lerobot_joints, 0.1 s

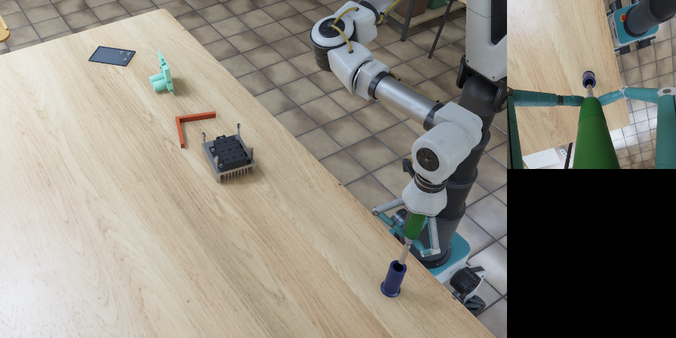R joints 71 -1 -91 96 73 -91 -35, 428 200 193, -5 0 -100, -67 74 3, 20, tips 0 -17 165, 14 8 165, -14 8 165. Torso joints 485. Base. Camera 1101 589 1141, -39 -58 -72, -84 54 1
{"j1.pos": 71.0, "j2.pos": -0.7, "j3.pos": -90.5, "j4.pos": 96.3, "j5.pos": 73.4, "j6.pos": -91.1, "j7.pos": -35.3, "grip.pos": 11, "thumb_x.pos": 0.0, "thumb_y.pos": -17.0, "thumb_z.pos": 164.9, "index_x.pos": 14.3, "index_y.pos": 8.0, "index_z.pos": 164.9, "middle_x.pos": -13.6, "middle_y.pos": 8.4, "middle_z.pos": 165.1, "t1.pos": 484.5, "forward.pos": 0.0, "left.pos": 0.0, "turn_left.pos": 0.0}

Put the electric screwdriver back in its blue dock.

{"j1.pos": 71.0, "j2.pos": -0.9, "j3.pos": -90.5, "j4.pos": 95.7, "j5.pos": 73.7, "j6.pos": -91.3, "j7.pos": -35.5, "grip.pos": 3, "thumb_x.pos": 0.0, "thumb_y.pos": -3.0, "thumb_z.pos": 157.8, "index_x.pos": -6.0, "index_y.pos": -4.9, "index_z.pos": 149.0, "middle_x.pos": 3.8, "middle_y.pos": 0.3, "middle_z.pos": 154.1, "t1.pos": 484.6, "forward.pos": 0.1, "left.pos": 0.0, "turn_left.pos": 0.0}
